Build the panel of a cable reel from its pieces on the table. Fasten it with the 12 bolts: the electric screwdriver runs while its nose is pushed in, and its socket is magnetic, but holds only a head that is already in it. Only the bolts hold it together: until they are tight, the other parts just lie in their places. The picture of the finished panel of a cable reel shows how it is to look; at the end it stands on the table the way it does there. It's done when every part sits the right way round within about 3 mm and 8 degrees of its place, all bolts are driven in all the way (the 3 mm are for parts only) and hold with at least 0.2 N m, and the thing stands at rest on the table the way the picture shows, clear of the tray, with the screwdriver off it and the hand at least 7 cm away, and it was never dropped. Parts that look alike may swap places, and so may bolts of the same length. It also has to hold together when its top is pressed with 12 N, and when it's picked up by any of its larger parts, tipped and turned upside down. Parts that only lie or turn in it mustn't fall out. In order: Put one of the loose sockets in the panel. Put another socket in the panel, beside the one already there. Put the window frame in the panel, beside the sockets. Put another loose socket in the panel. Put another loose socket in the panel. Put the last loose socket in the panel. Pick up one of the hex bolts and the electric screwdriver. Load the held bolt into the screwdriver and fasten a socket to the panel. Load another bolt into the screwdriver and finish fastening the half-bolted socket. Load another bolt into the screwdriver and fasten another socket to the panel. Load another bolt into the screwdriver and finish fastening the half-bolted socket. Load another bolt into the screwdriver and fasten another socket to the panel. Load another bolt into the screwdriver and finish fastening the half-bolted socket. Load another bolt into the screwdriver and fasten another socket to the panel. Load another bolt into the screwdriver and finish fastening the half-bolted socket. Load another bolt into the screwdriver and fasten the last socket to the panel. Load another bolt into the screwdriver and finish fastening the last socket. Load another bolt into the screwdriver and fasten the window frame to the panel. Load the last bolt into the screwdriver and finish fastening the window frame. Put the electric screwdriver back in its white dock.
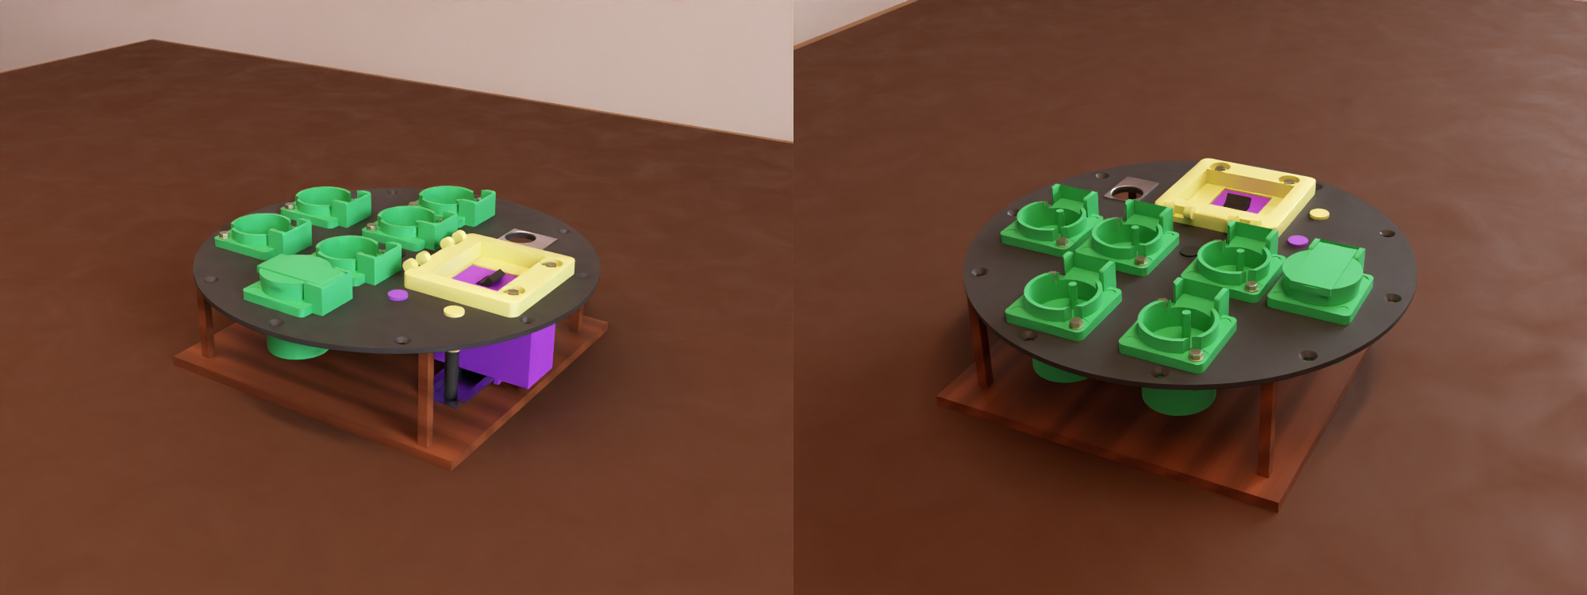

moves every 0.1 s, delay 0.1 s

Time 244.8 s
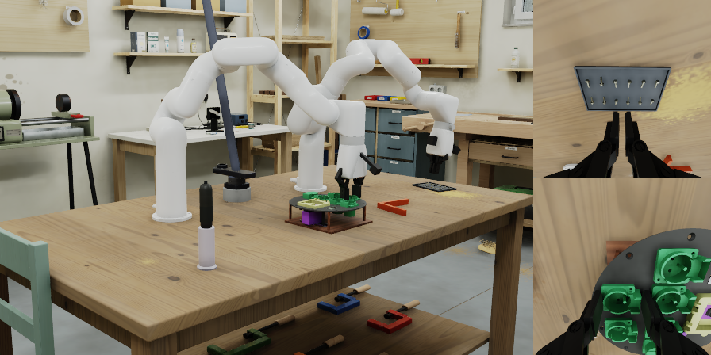C511 R566608738500600499428499430051e470503755 L664610868482598490549500413007e586504838

R500499500
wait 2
R500498500
R500494500
R500489500
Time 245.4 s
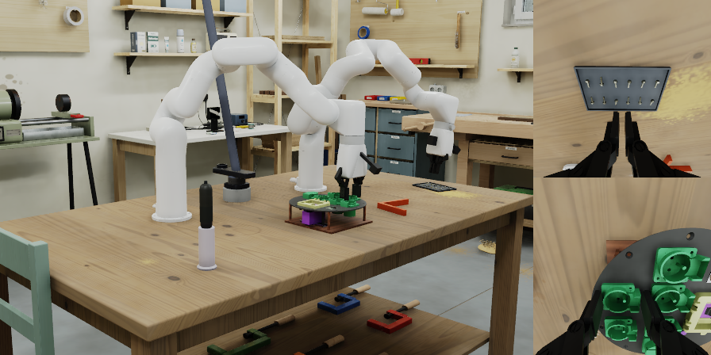C511 R565608738500600499428499430052e470503755 L664610868482598490549500413007e586504838

R500482499
R497477497500499500500
R492474491500498500500
R485476484500497501500
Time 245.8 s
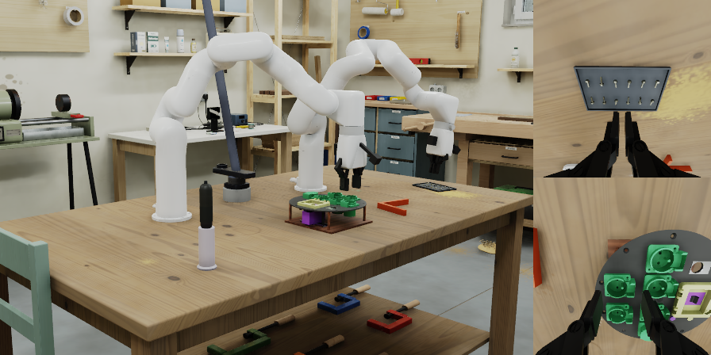C511 R565599737500600499429499429051e467501754 L664610868482598490549500413007e586504838

R480477475500496501500
R475479470500495500510
R472482466500494500500
R471483464500493500500
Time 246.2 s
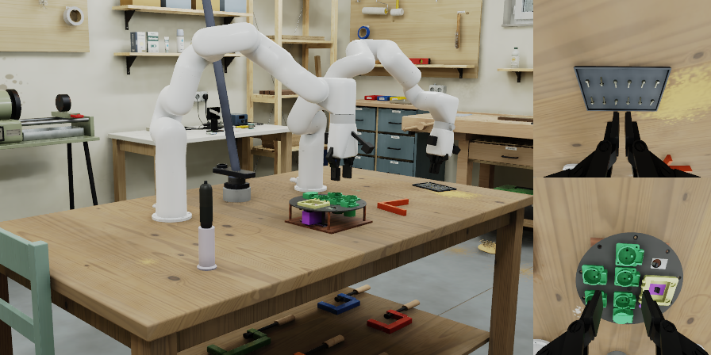C511 R555590726500600499434499425051e458495749 L664610868482598490549500413007e586504838

R469486464500493501500
R468486463500493501500
R469485463500493500500
R470486466500493500500
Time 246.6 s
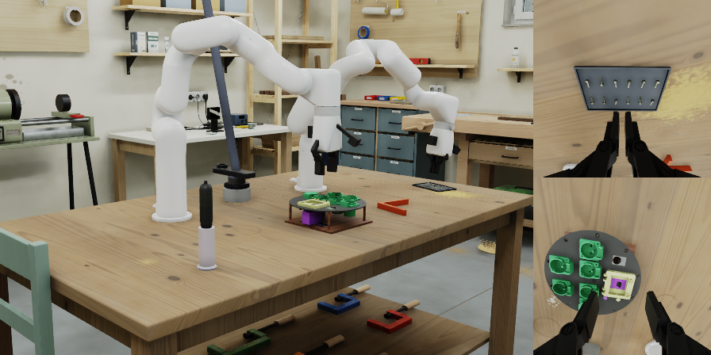C511 R543584712500600498441499419061e446490742 L664610868482598490549500413007e586504838

R468487464500494501500
R469489464500494501500
R469490465500493501500
R469490463500493500500
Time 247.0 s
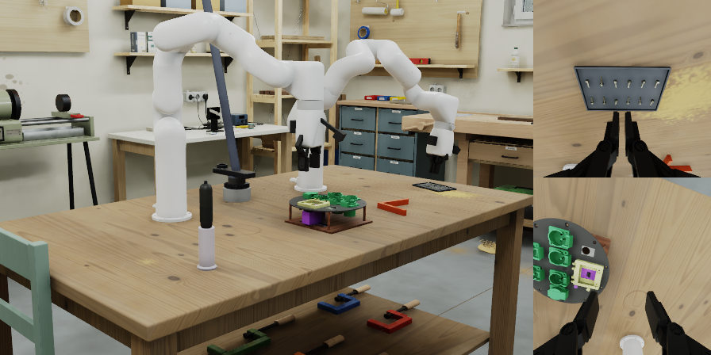C511 R528578695500600499451499413061e435488738 L664610868482598490549500413007e586504838

R471490465500493500500
R470491464500493501500e483500492
R469491464500493501500
R468492463500494500500
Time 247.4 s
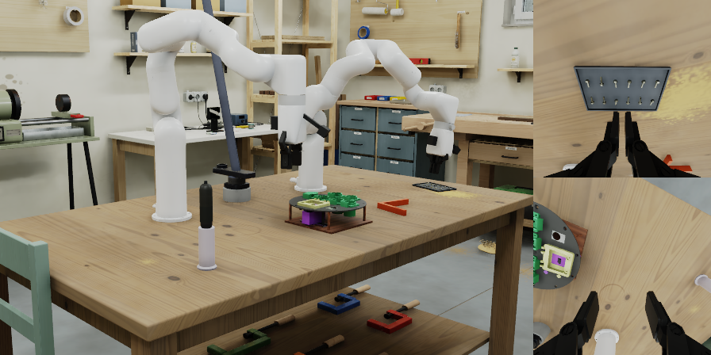C511 R515574680500600499461499408061e427487735 L664610868482598490549500413007e586504838

R469492463500494500500
R470493463500493500500
R470493464500493500500
R468493464500494500500
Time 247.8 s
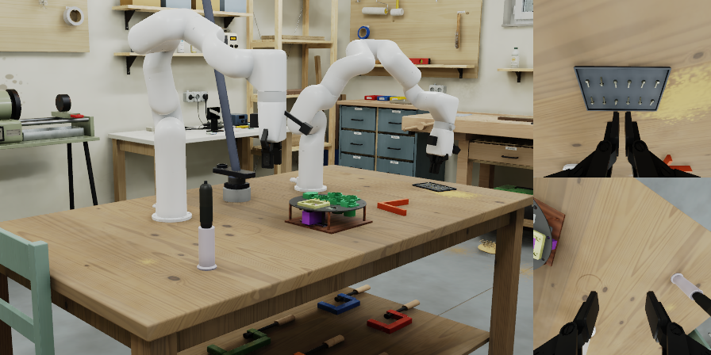C511 R503571666500600499469499405061e422487733 L664610868482598490549500413007e586504838

R469495465500493501500
R468496463500493501500
R469496464500493500500
R470497465500494500500
